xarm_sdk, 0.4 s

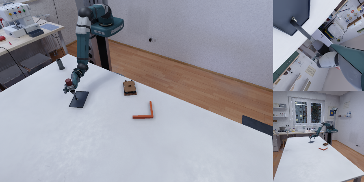R 243 -749 137, -35 -93 0, 93 -35 6, 0, tips 35 65 102, 20 40 65, 5 40 64. Base. Camera 942 -1101 780, -31 63 -71, 89 46 2
arm.set_servo_cartesian([243.0, -749.1, 137.5, 89.3, 86.6, -21.5])
arm.set_gripper_position(0)
arm.move_thumb(34.7, 64.8, 102.4)
arm.move_index(20.4, 39.8, 64.6)
arm.move_middle(5.0, 40.2, 63.6)
base.move(0.0, 0.0, 0.0)

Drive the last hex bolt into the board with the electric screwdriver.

arm.set_servo_cartesian([252.4, -755.2, 137.6, 89.4, 86.6, -20.8])
arm.move_thumb(34.2, 65.6, 102.0)
arm.move_index(22.3, 48.7, 59.5)
arm.move_middle(5.3, 46.0, 59.4)
base.move(0.2, 0.0, 0.0)
